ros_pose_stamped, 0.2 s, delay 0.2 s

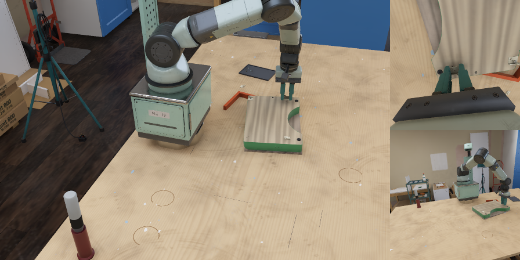R 357 269 828, 0 0 -100, -98 -19 0, 21. Camera 557 -1236 1749, -30 76 -58, 94 34 -5
pose: {position: {x: 0.3574, y: 0.2685, z: 0.8275}, orientation: {x: -0.772, y: 0.636, z: 0.000, w: 0.001}}
gripper: {position: 0.0206}

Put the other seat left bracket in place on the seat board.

pose: {position: {x: 0.3575, y: 0.2685, z: 0.8171}, orientation: {x: -0.771, y: 0.636, z: 0.000, w: 0.001}}
gripper: {position: 0.0002}
